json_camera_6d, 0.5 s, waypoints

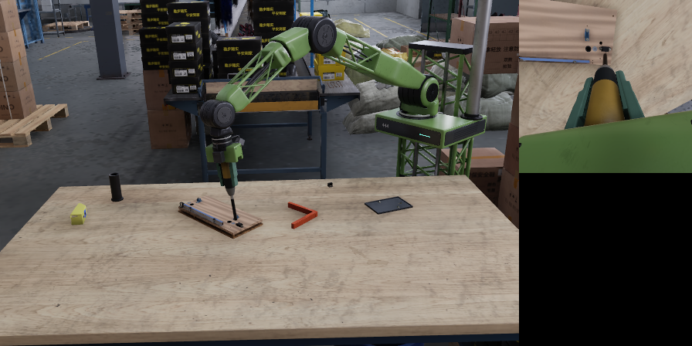R -99 41 1742, 14 95 29, 88 1 -47, 34. Base. Camera 845, -3 -93 -37
{"arm": {"position": [-0.099, 0.041, 1.742], "rotation": [0.445, -0.326, 0.834, 0.885, 0.013, -0.466], "gripper": 0.034}, "base": [0.000, 0.000, 0.000]}

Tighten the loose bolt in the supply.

{"arm": {"position": [-0.084, 0.041, 1.722], "rotation": [0.442, -0.338, 0.831, 0.896, 0.132, -0.423], "gripper": 0.024}, "base": [0.000, 0.000, 0.000]}
